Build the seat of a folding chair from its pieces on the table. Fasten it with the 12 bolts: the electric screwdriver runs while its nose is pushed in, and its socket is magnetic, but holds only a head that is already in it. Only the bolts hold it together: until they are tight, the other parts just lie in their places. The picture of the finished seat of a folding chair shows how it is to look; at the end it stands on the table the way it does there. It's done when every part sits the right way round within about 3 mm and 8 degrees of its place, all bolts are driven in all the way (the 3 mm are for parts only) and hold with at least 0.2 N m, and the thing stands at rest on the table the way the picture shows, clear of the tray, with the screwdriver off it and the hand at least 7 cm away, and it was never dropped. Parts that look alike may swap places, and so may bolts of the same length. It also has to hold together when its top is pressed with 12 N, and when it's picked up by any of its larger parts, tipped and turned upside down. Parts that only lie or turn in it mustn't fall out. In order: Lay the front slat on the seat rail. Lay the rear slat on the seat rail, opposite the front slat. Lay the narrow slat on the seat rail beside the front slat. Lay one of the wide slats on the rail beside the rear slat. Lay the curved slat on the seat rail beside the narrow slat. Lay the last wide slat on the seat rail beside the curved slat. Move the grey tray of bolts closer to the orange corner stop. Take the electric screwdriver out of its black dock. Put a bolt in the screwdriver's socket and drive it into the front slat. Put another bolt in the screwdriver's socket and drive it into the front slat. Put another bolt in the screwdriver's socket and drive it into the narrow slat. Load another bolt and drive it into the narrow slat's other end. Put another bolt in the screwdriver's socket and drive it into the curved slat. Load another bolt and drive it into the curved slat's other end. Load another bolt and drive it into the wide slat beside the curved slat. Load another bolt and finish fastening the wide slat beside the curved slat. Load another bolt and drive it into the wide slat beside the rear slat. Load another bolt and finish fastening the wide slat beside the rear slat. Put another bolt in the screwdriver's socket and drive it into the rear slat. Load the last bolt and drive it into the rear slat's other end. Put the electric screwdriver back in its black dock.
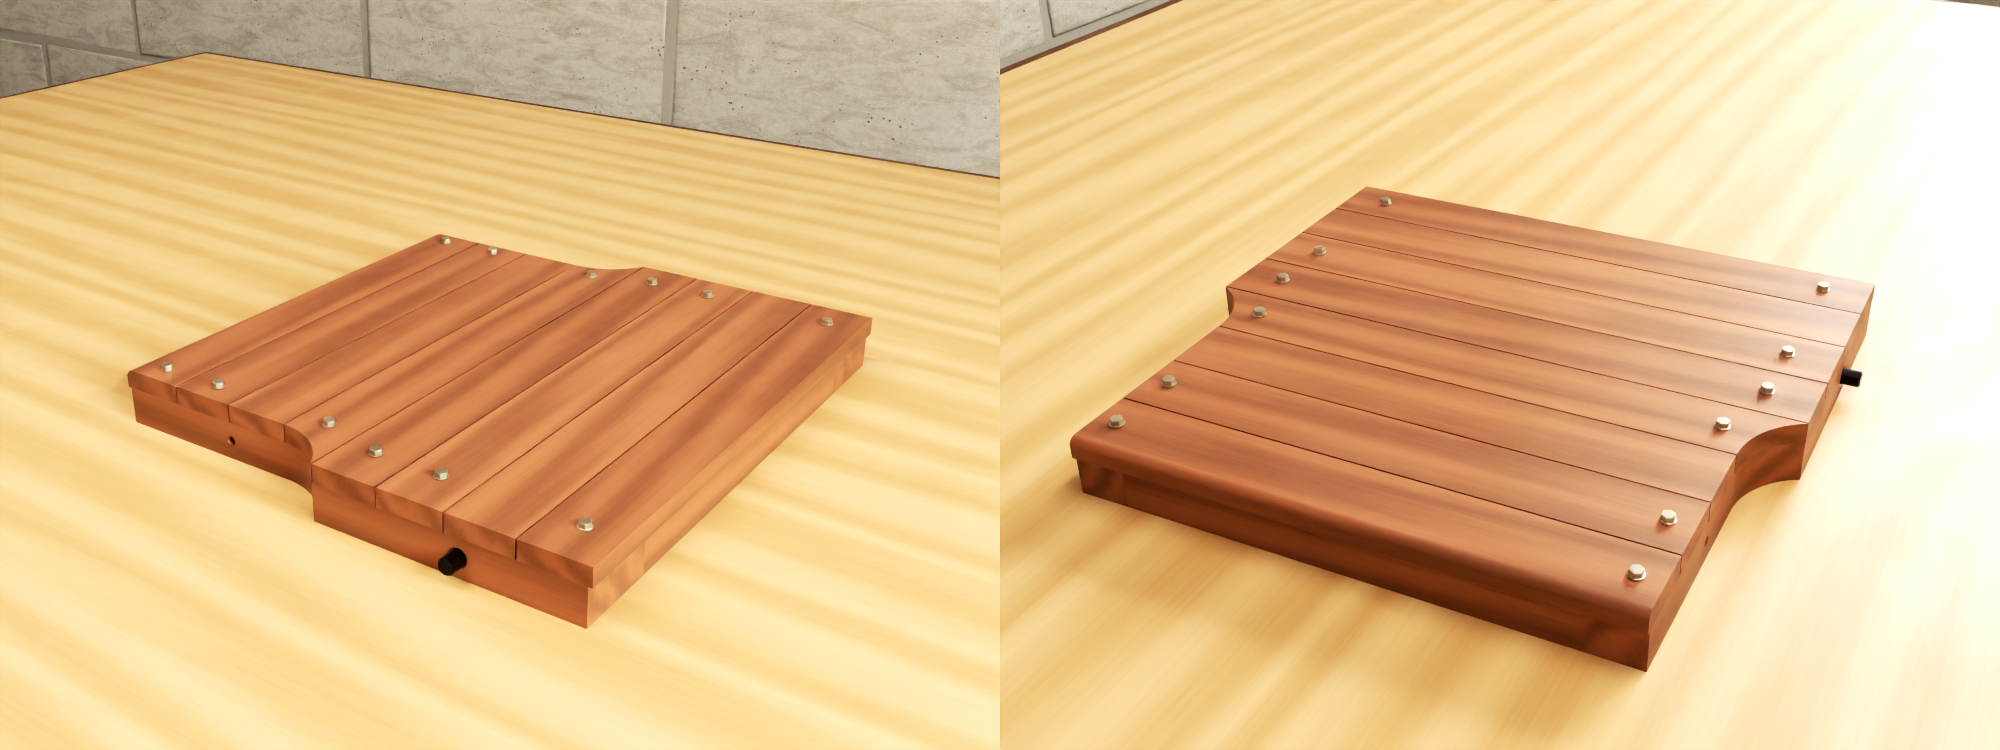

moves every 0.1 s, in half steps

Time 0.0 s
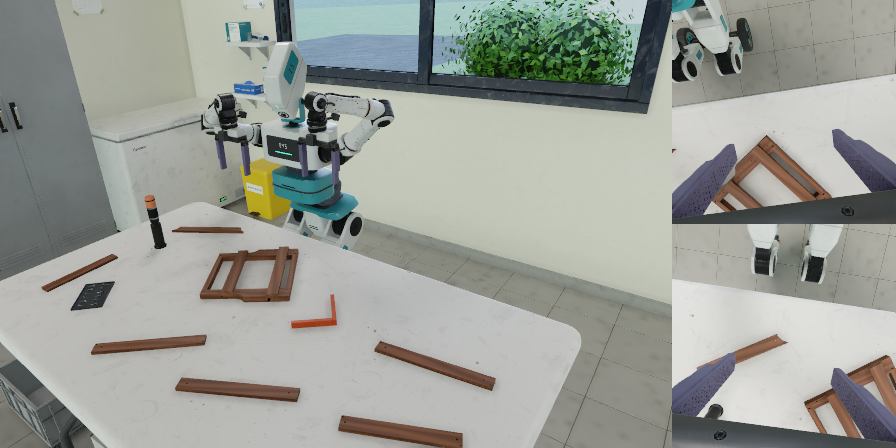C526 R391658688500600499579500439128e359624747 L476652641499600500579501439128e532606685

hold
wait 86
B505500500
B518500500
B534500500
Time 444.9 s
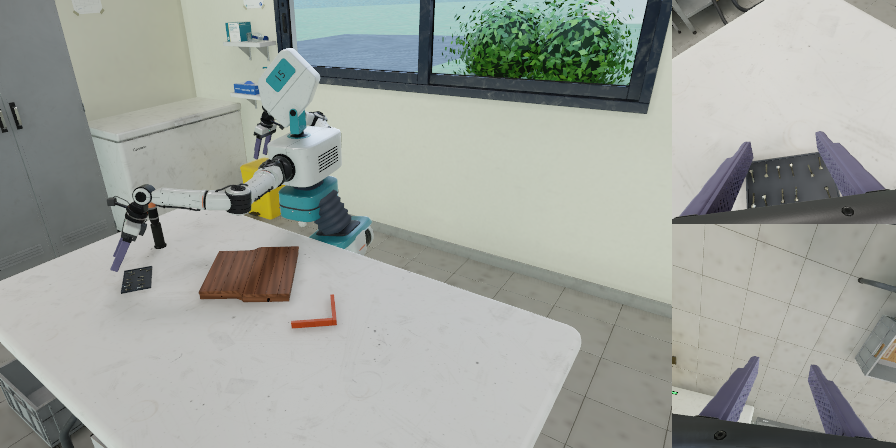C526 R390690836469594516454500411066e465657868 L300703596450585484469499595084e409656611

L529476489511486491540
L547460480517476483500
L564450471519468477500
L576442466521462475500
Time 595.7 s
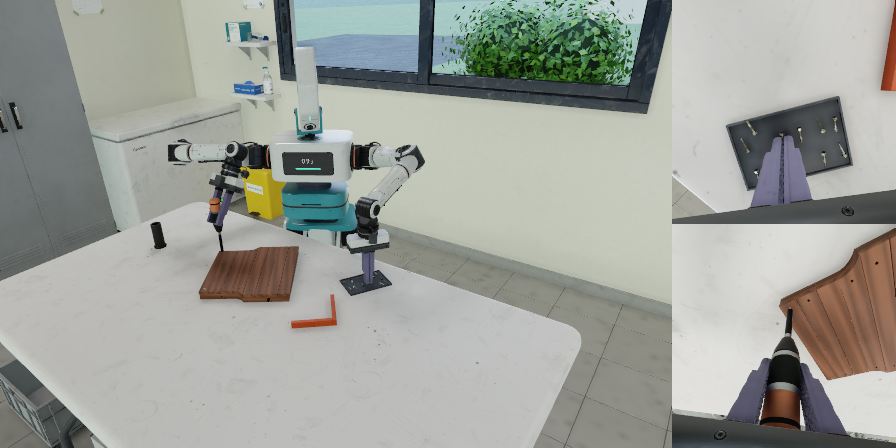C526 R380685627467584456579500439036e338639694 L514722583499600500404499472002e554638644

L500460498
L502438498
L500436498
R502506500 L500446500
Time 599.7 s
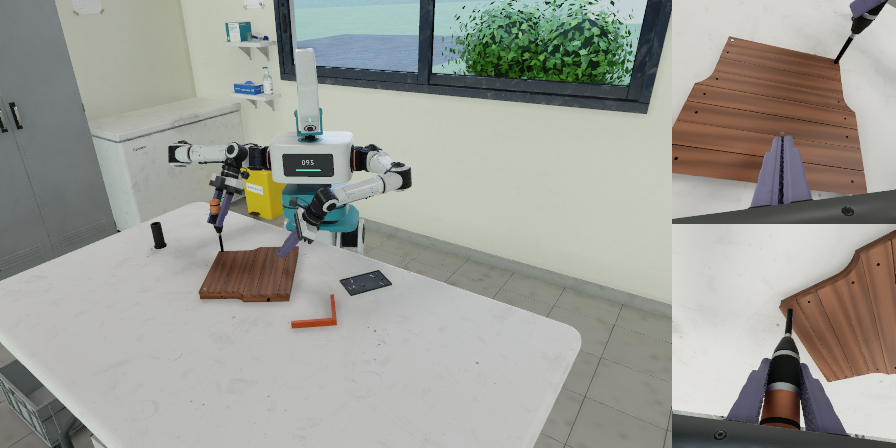C526 R380686627467584457579500439036e339640693 L438704602436576509485476596002e543653638

L423498520471534526500
R500508500 L431504518473530525500
L447514513479522519500
L464526508485514513500
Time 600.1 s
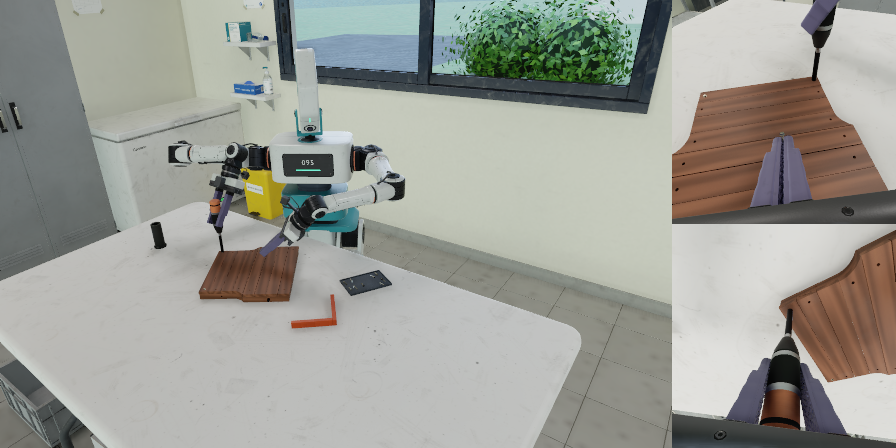C526 R380686627467584457579500439036e339641693 L423705606426566510510495599002e538661637

R500508500 L480536505492508506500e490522499
R500510500e498498502 L494538500
L500530498
L500522498
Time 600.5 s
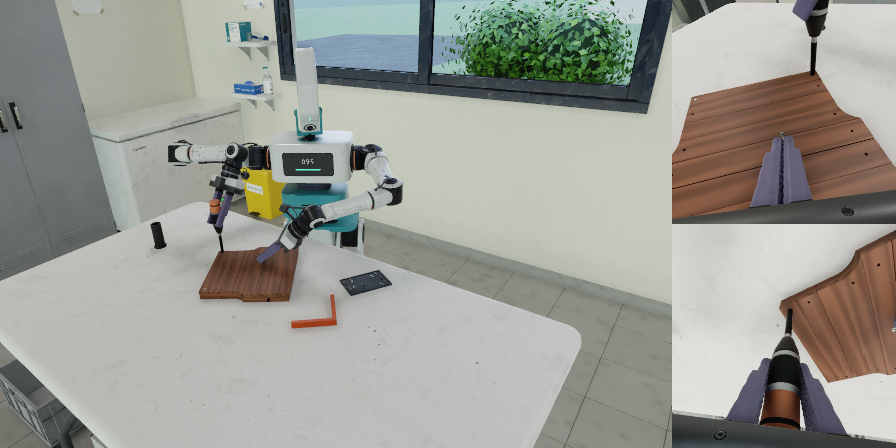C526 R380686627467584457579500439036e338640694 L420712607424564511513499599002e537665637

L500516500500500500500
L500506500
R500508500 L502506500
hold
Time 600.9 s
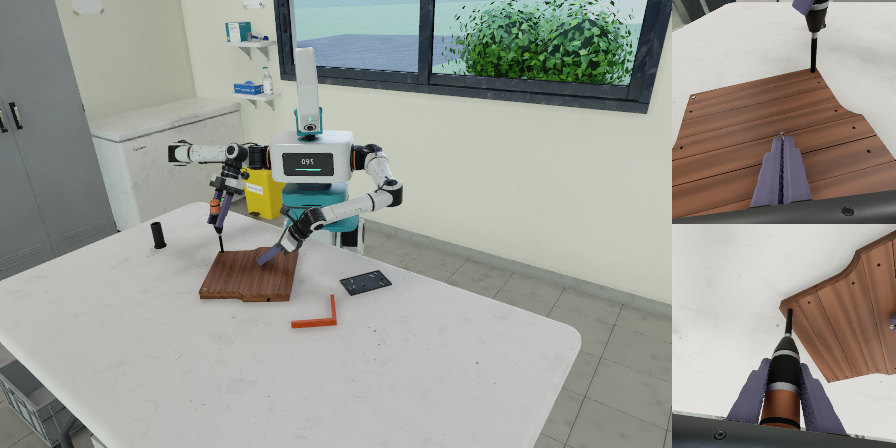C526 R380686627467584457579500439036e338640694 L420713607424564510513500599002e537666637

hold
hold
hold
hold
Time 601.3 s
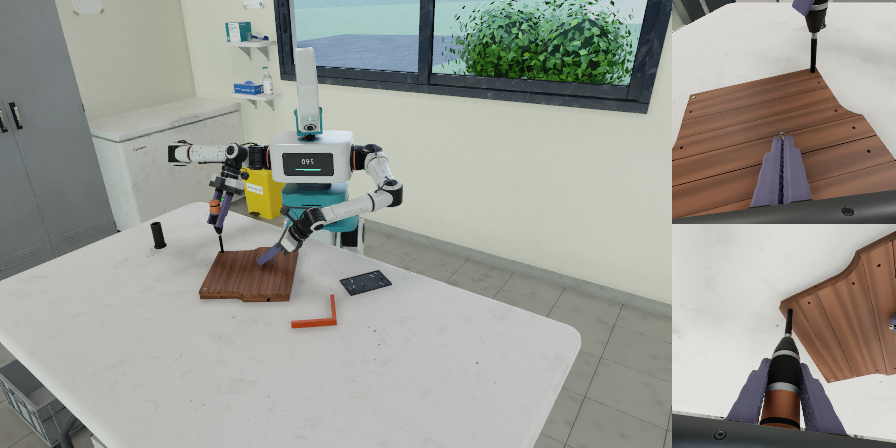C526 R380686627467584457579500439036e338640694 L420713607424564510513500599002e537666637

hold
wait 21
R502506500
R502500498
R502490500
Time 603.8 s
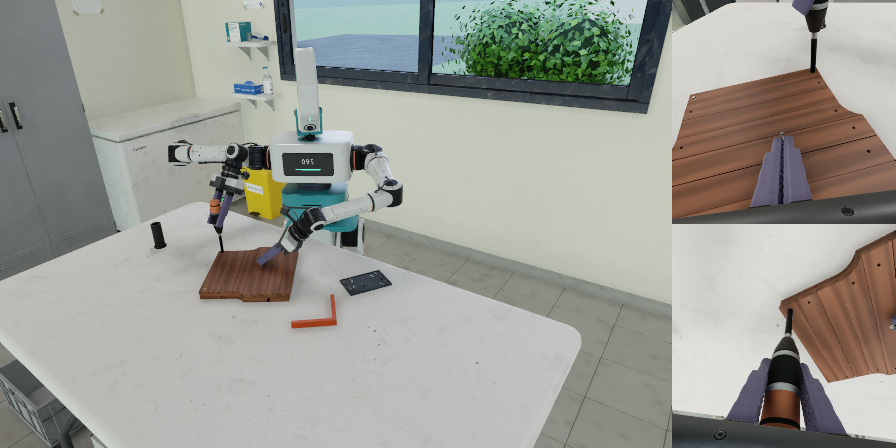C526 R380686627467584457579500439036e339640693 L420713607424564510513500599002e537666637

R502480500
R506458498500498498500
R510442497500494500500 L502504500
R525436485500486500500 L502496500
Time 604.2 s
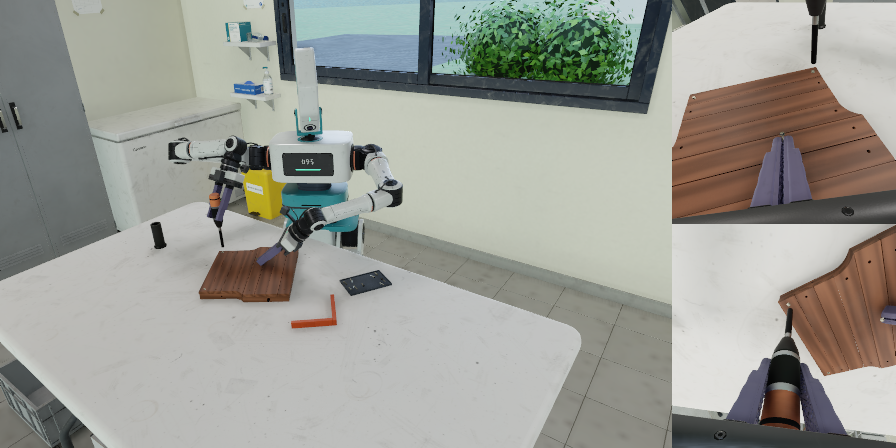C526 R381678627468584457581500441036e340637693 L420713607424564510513500599002e537666637

R541434474502478498500 L502482500500500500500
R564438463504466498500 L500466500502502506500
R579444454502456498500 L500456502505506514500
R587450448500454500500e538472466 L500456504509512524500
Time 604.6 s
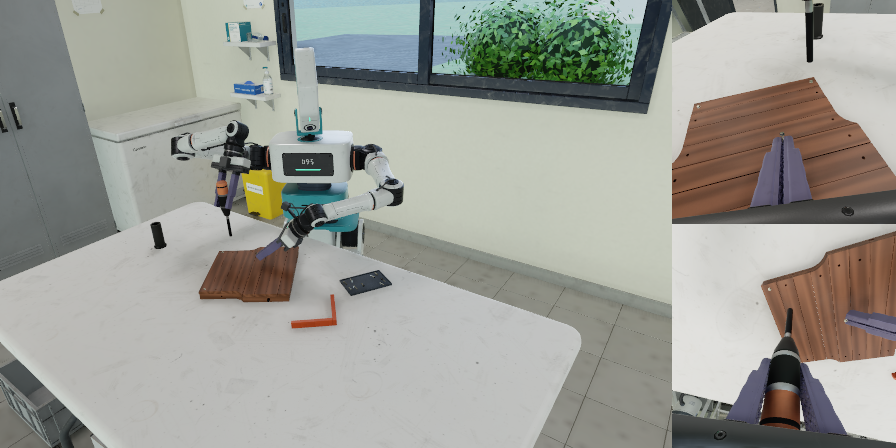C526 R394665619480586453593500462036e346631686 L420707607421560513515499599002e538666637

R589452449498452500500 L498458504510516533500
R591452451496452500500 L498464504512520541500
R585456452496454498500 L498472504512520547500
R570472462496460500500 L500478504512518545500
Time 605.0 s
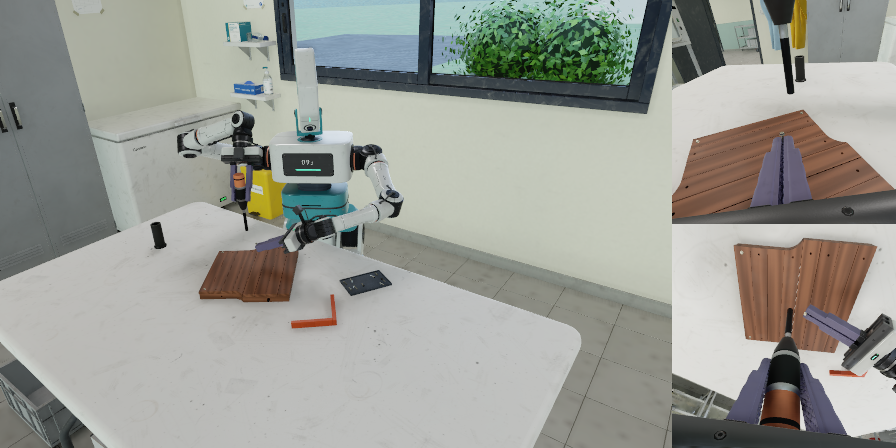C526 R413655608498585448600500497036e355627679 L420699608410534529530497596002e536678639

R556490471494470500500 L502482504510516539500
R533508482496482500500 L500486504507512526500
R515520489498490500500 L500492502505506516500
R506522496 L500494500504502508500
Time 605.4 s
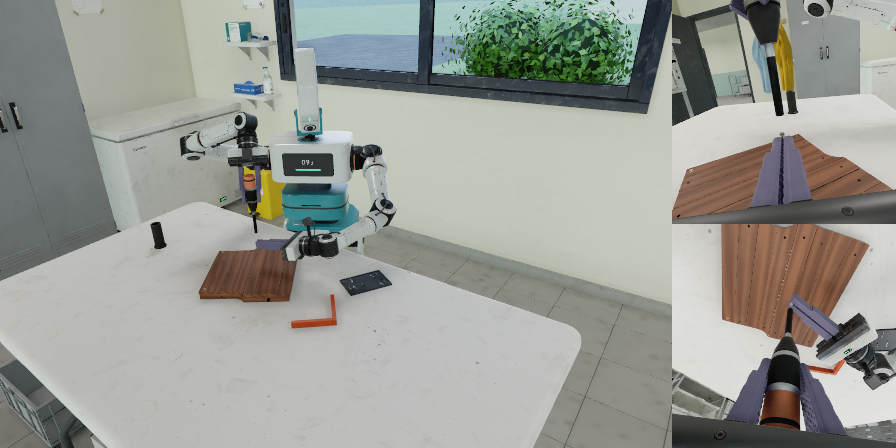C526 R422656604507584446599500513036e358628675 L421696608408512538538499592002e529686641

R502516500
R498506502
R498502502
hold
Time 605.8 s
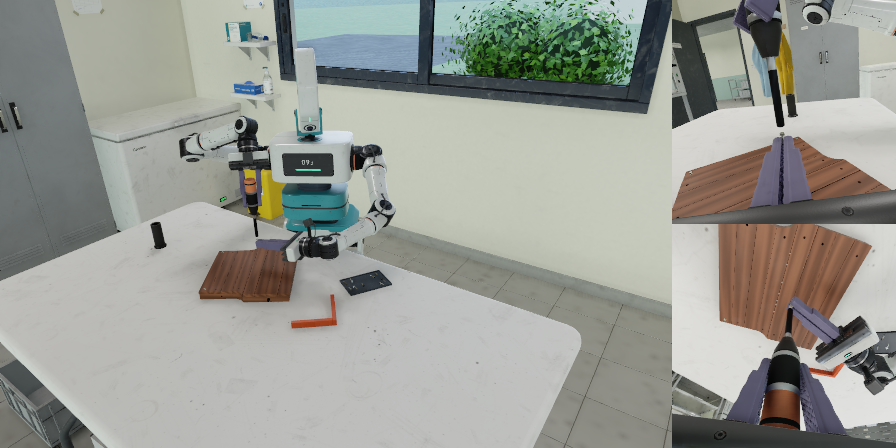C526 R422659604507584446599500513036e357630675 L420695608408511538538499592002e529686641

R500498500
hold
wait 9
R500500500
R500504500
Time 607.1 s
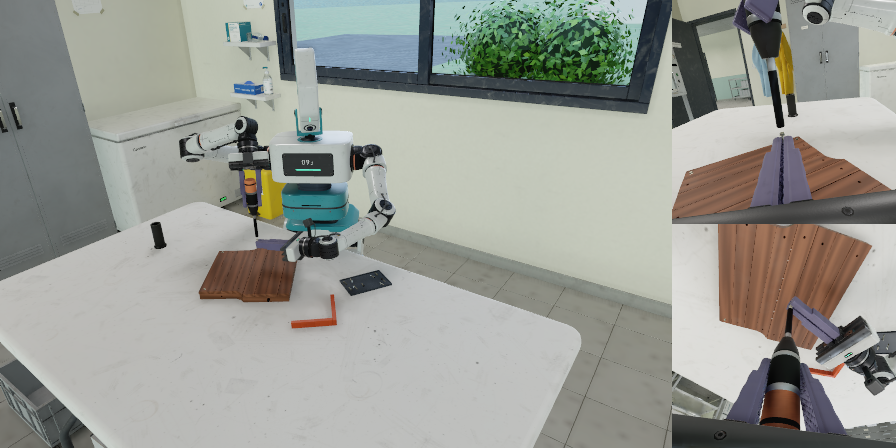C526 R422659603507584446599500513036e357630675 L421696608408511538538499592002e529686641

R502510502
R502512502
R500512502
R500512502
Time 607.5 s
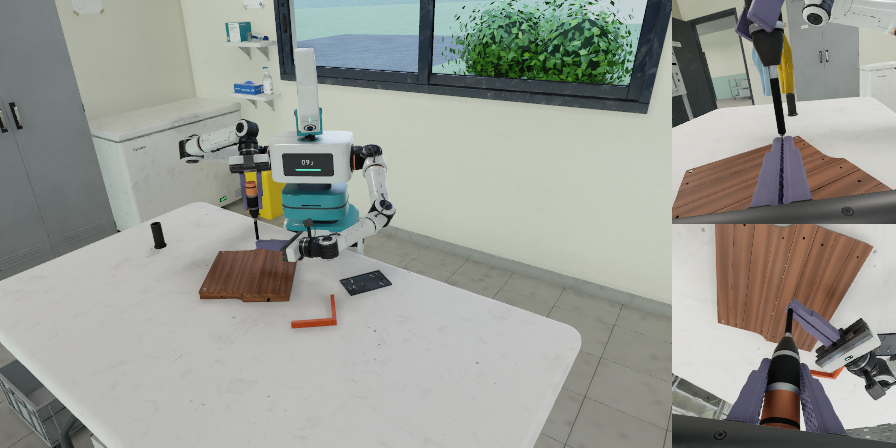C526 R422662604507584446599500513036e357631675 L421696608408511538538499592002e529686641

R500512502
R500514502
R498514500
R498514500 L500490500500500504500
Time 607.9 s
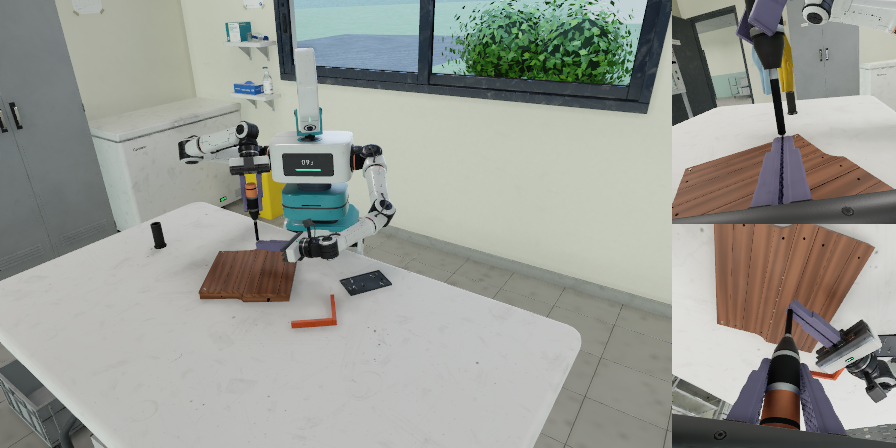C526 R422663604507584446599500513036e356632675 L421697608408512538538499592002e529686641

hold
R502508500
R502504500
R502502500
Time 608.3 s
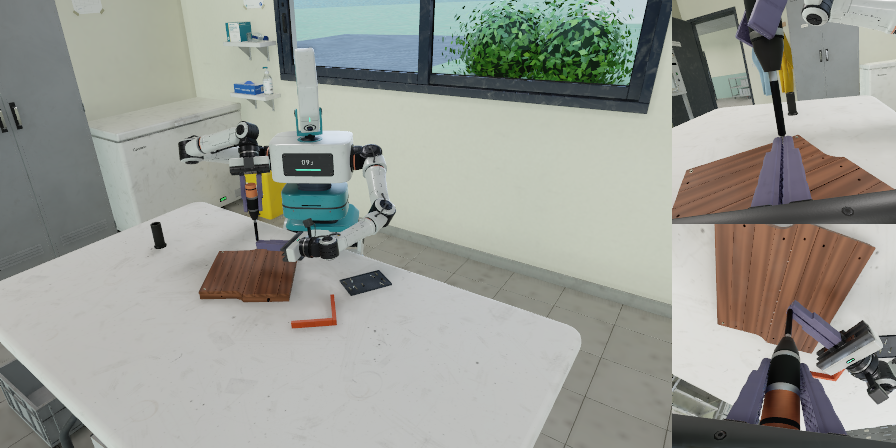C526 R422663604507584446599501513036e356632675 L421696608408512538538499592001e529686641

R502500500
R502500500
hold
hold
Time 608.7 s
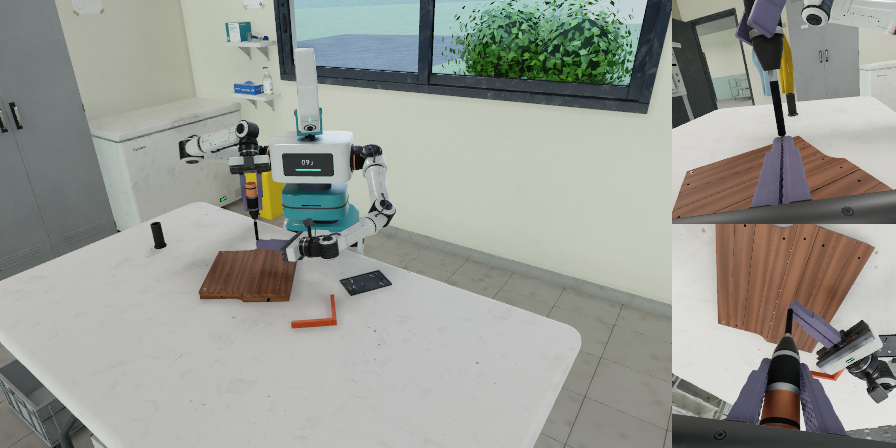C526 R422662604506584446599501513036e357631675 L421696608408511538538500592001e529686641

R500504500
hold
hold
hold
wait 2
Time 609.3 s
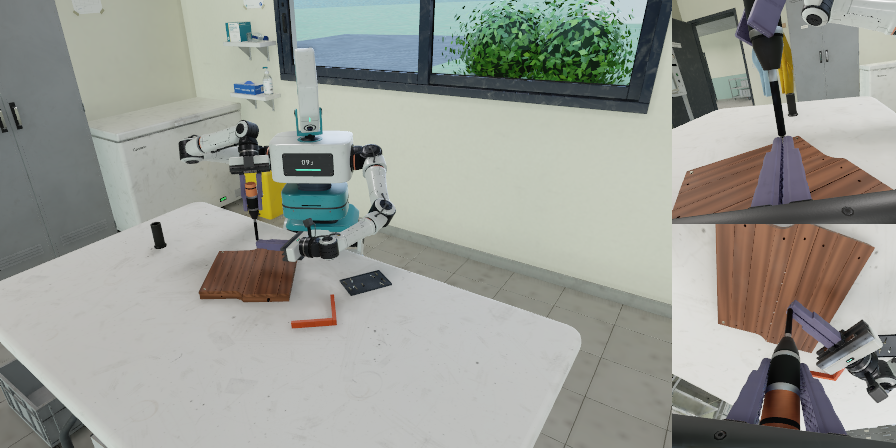C526 R422662604507584446599501513036e356631675 L421696608408511538538499592001e529686641

hold
hold
hold
hold
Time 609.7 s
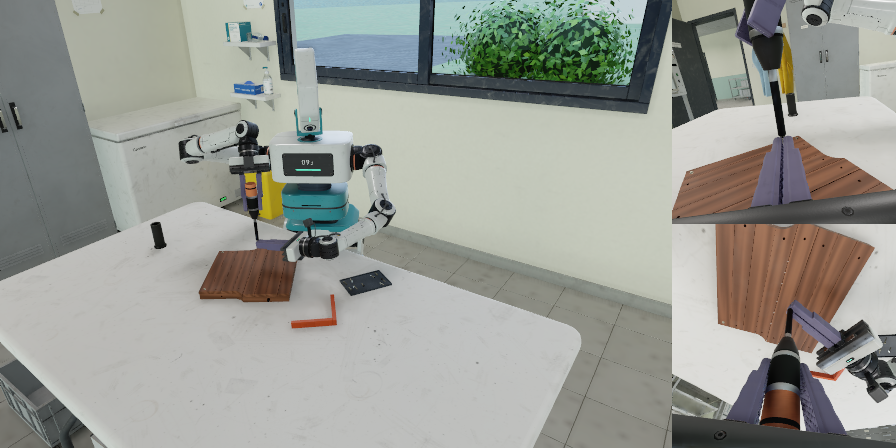C526 R422662604507584446599500513036e356631675 L421696608408511538538499592001e529686641

hold
hold
R502506500
R502508500
R502510500
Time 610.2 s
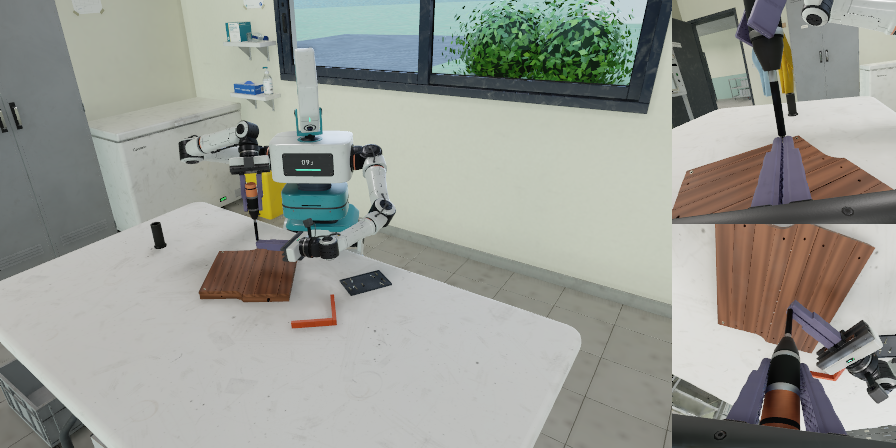C526 R422663604506584446599501513036e356631675 L421696608408511538538499592001e529686641

R500510500
R500510500
hold
R502506500
R502502500
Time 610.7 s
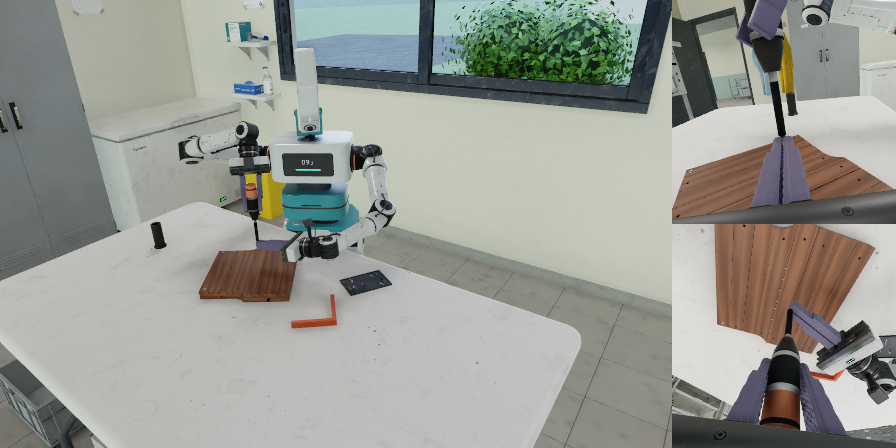C526 R422663604507584446599500513036e356632675 L421696608408511538538499592001e529686641

R502500500
R502500500
hold
R502502500
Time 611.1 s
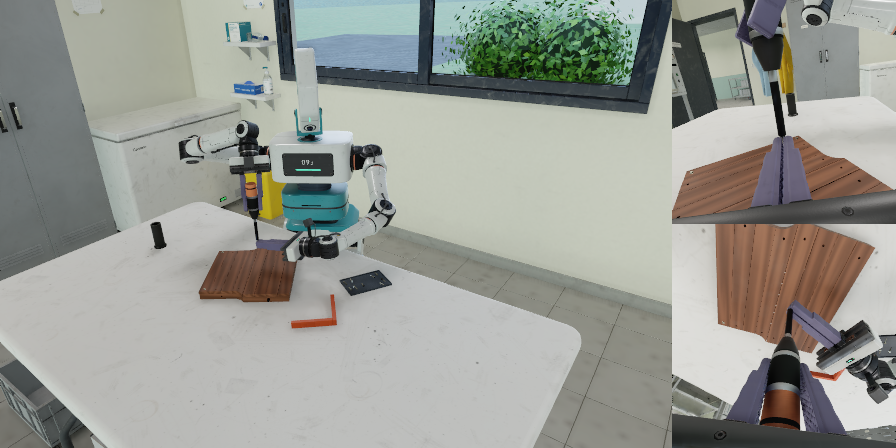C526 R422663604506584446599501513036e357631675 L421696608408511538538500592001e529686641

hold
hold
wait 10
R500506500
R500510500
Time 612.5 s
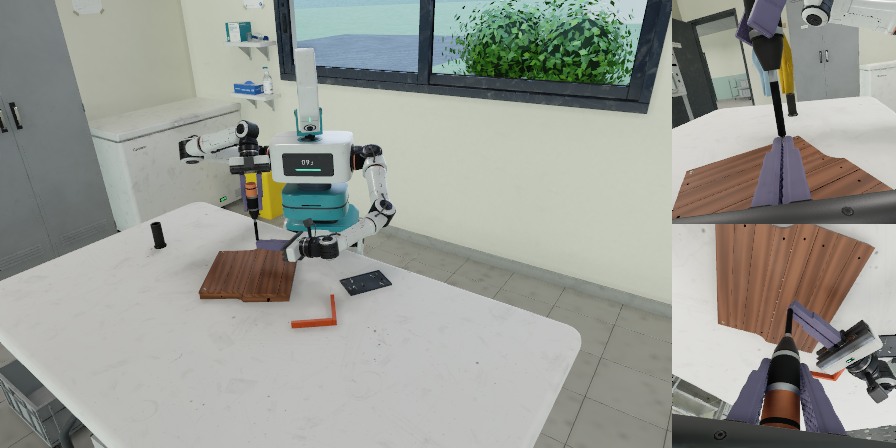C526 R422663604507584446599501513036e357631675 L421696608408511538538499592001e529686641

R500512500
hold
R500510500
R500508500
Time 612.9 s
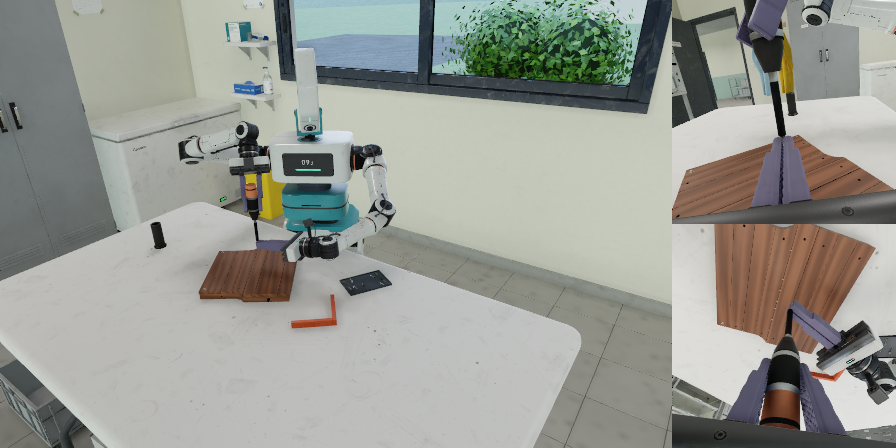C526 R422664604507584446599500513036e356632675 L421696608408511538538499592001e529686641

R500506500
R502502500
R502500500
R502498500
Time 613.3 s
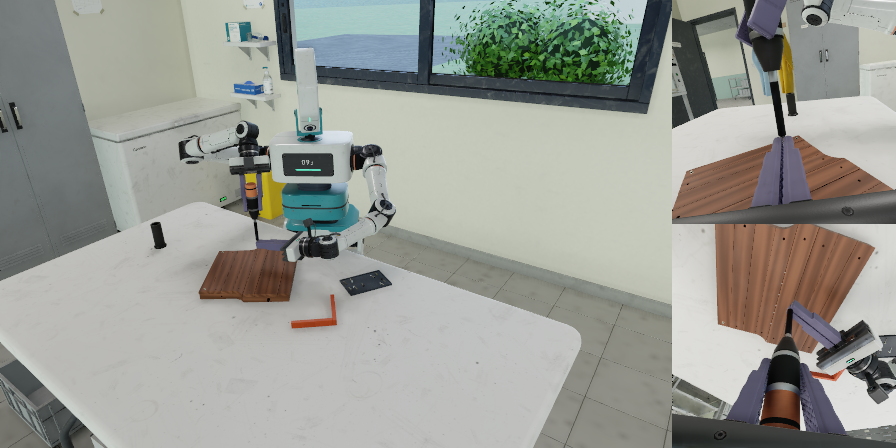C526 R422663604507584446599501513036e356631675 L421696608408511538538499592001e529686641

hold
hold
hold
hold
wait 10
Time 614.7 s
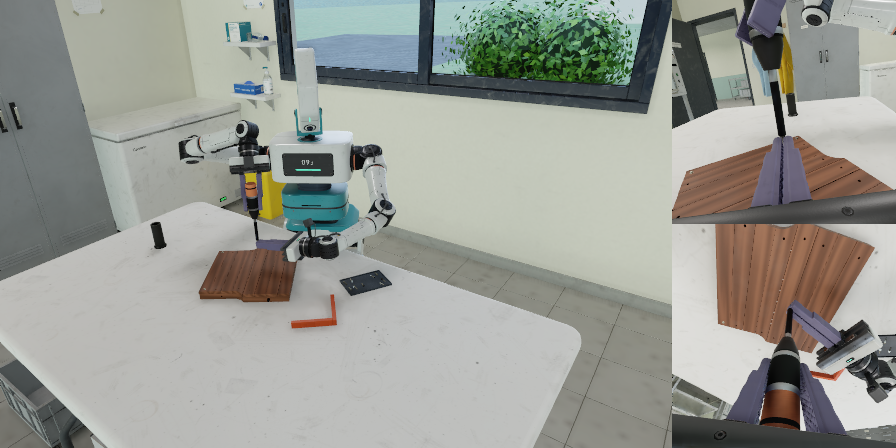C526 R422663604507584446599501513036e356631675 L421696608408511538538499592001e529686641

R500500500
R500494502
R500488502
R502486500
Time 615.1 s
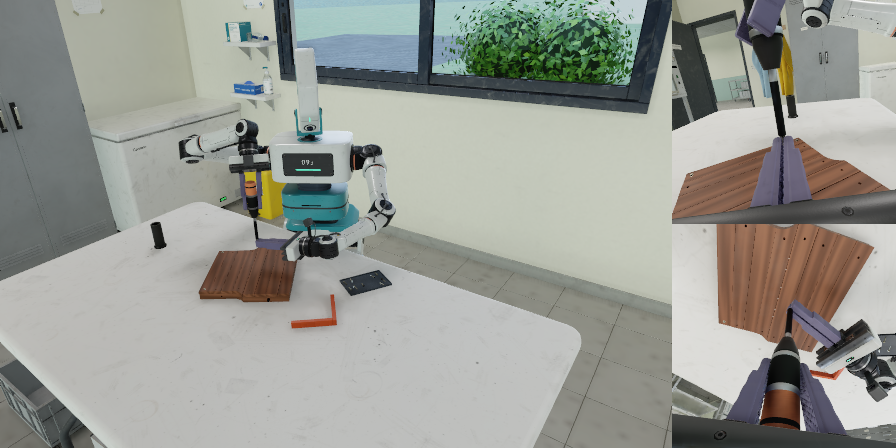C526 R422661604507584446599500513036e357631675 L420695608408510538538500592002e529686641

R502486500
R500488500
R500492502
hold
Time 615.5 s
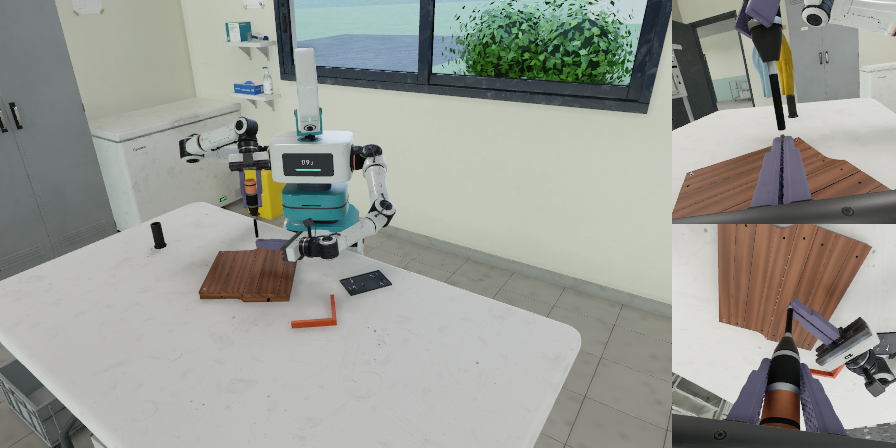C526 R422660604507584446599500513036e357630675 L421695608408510538538500592002e529686641

hold
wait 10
R500500500
R498504500
R498510500e494500504
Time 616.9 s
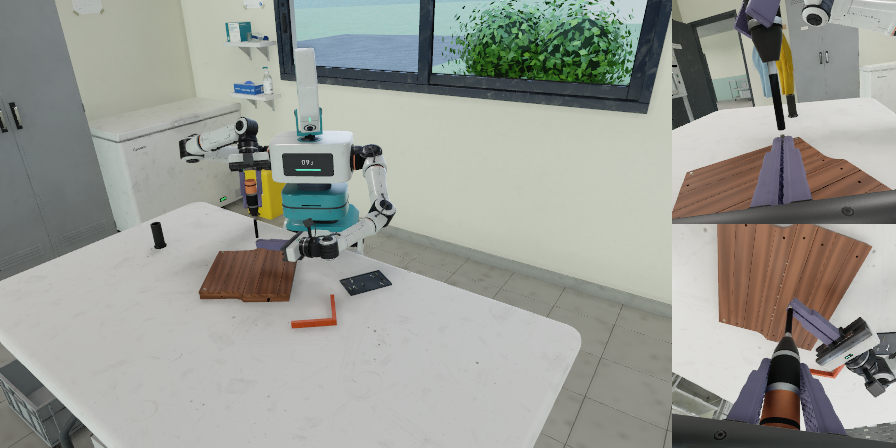C526 R422660604507584446599500513036e357630675 L421695608408510538538499592002e529686641

R500512500
R500512502
R500512502
R500512500
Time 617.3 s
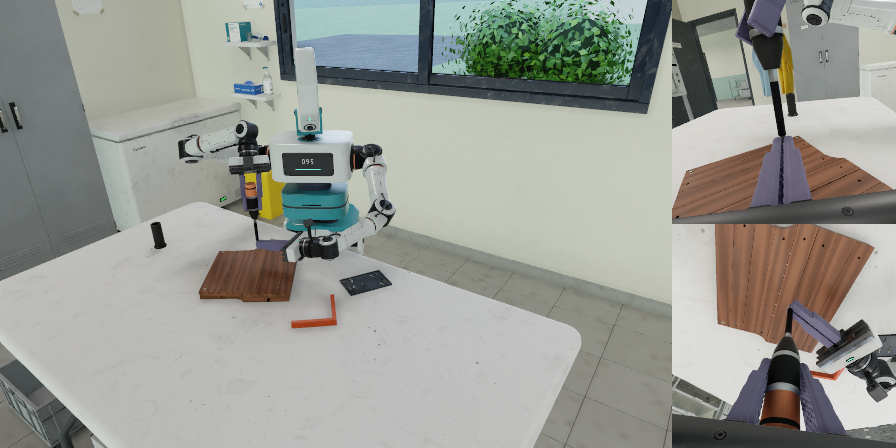C526 R422663604507584446599500513036e356631675 L421696608408511538538499592002e529686641

R502512500
hold
hold
hold
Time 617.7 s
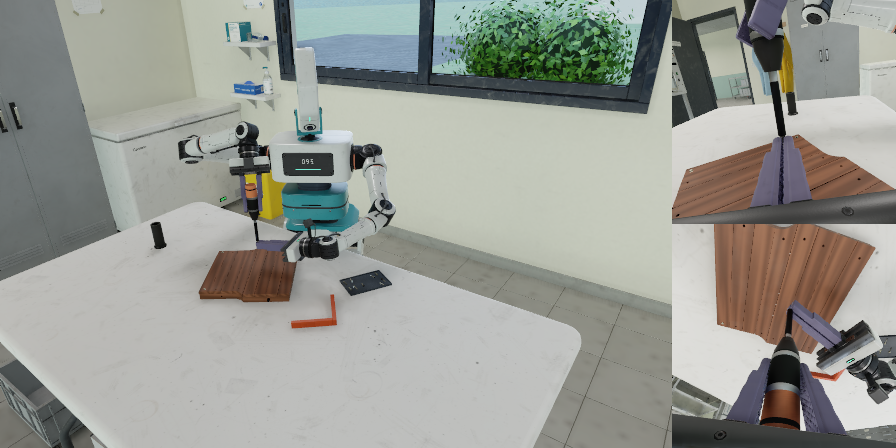C526 R422664604507584446599500513036e356631675 L421696608408512538538499592002e529686641

R502502500
R502498500
R502498500
hold
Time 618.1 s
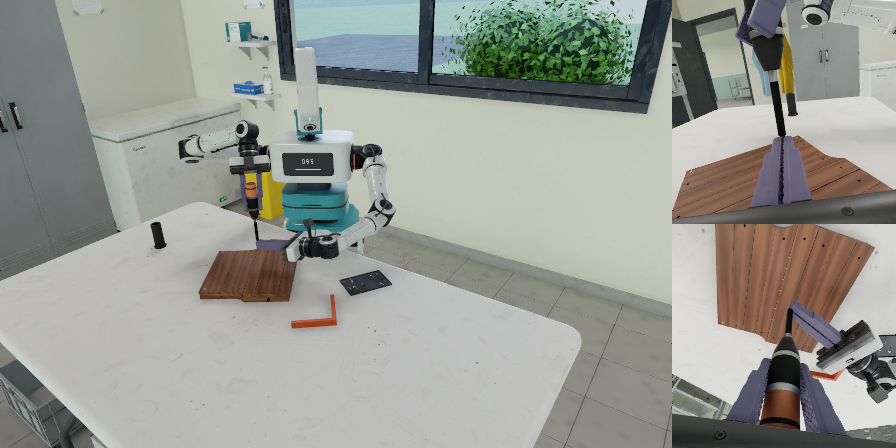C526 R422663604507584446599501513036e356631675 L421696608408511538538500592002e529686641

R500502500
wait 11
R502504500
R502506500
R500510500
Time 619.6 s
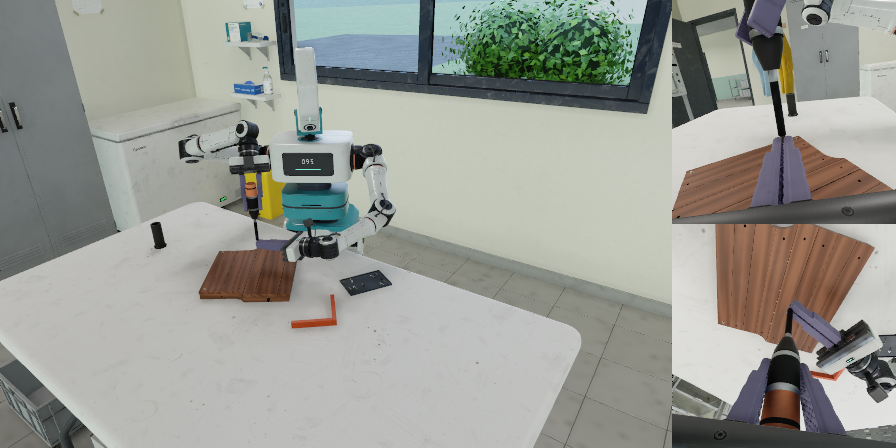C526 R422663604507584446599501513036e356631675 L421696608408511538538499592002e529686641

R500512500
hold
R502508500
R502506500
R502504500
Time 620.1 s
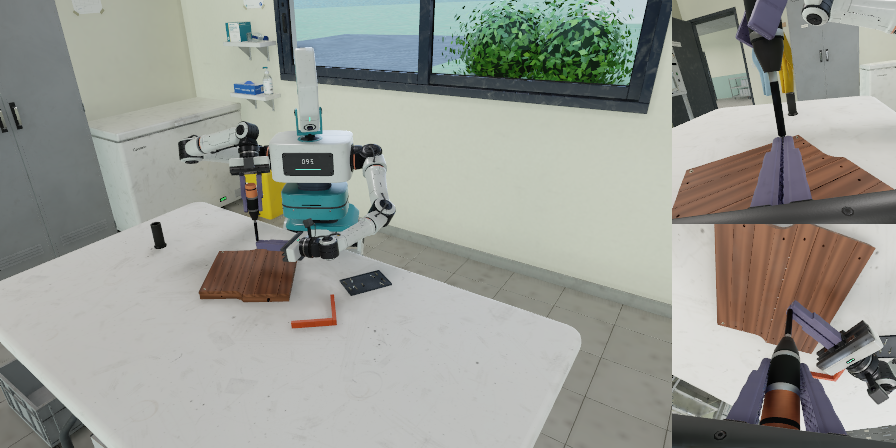C526 R422663604507584446599500513036e356631675 L421696608408511538538499592002e529686641

R502500500
R502498500
R500500500
R500502500
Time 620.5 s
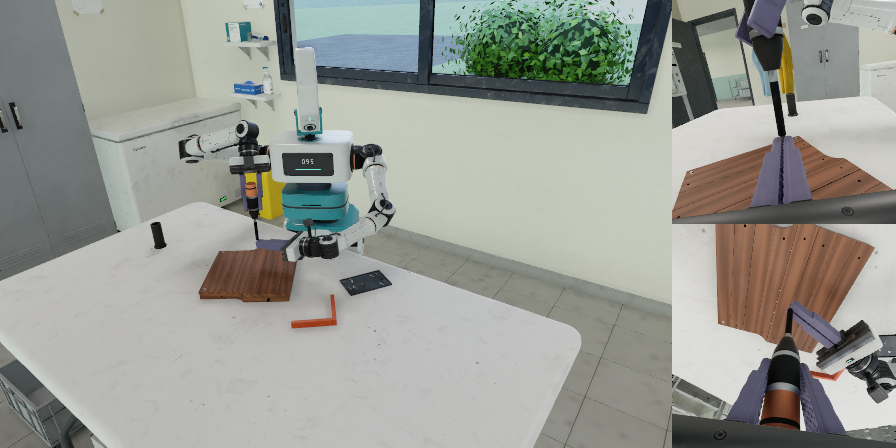C526 R422662604506584446599501513036e356631675 L421696608408511538538500592002e529686641

hold
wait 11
R500504500
R500508500
R500510500
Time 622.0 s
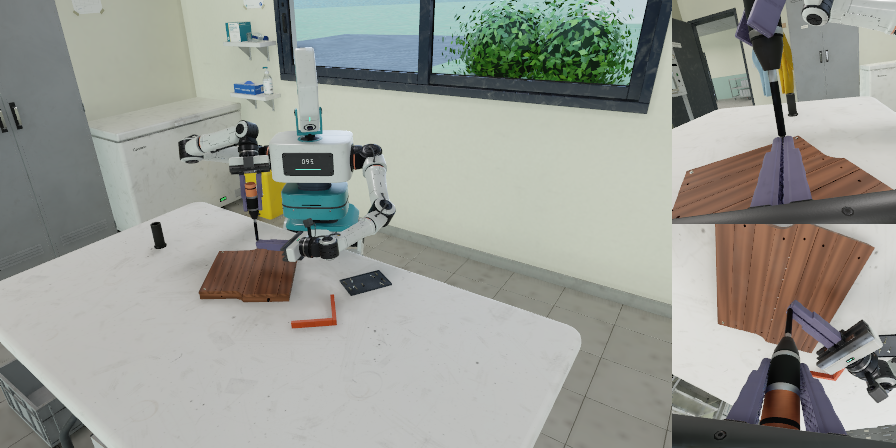C526 R422663604507584446599500513036e356631675 L421696608408511538538499592002e529686641

R500510500
hold
R502508500
R502506500
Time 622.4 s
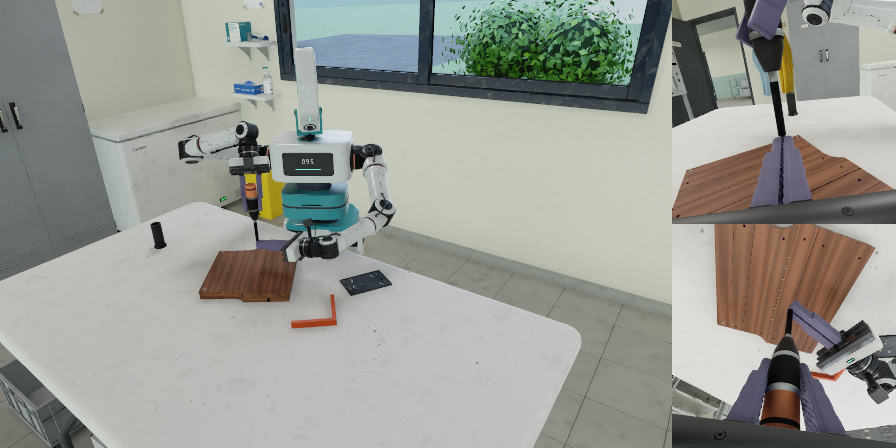C526 R422663604507584446599500513036e356631675 L421696608408511538538499592002e529686641

R502502500
R500500500
R502498500
hold
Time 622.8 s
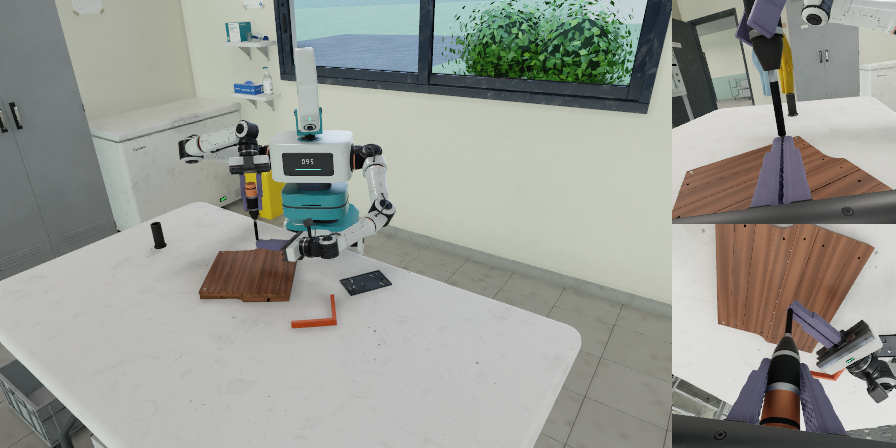C526 R422662604507584446599501513036e356631675 L421696608408511538538500592002e529686641

hold
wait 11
R500502500
R500500500
R500494500
